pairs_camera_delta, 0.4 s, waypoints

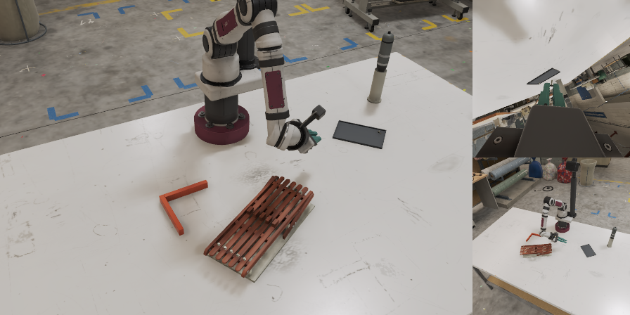R 212 -55 1223, 47 -2 88, -53 -80 27, 6. Camera 827, 0 -78 -63

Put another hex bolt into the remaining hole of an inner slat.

position x=-33 y=+28 z=-38 rotation rx=-0.6 ry=+24.3 rz=+1.7 grip=-6
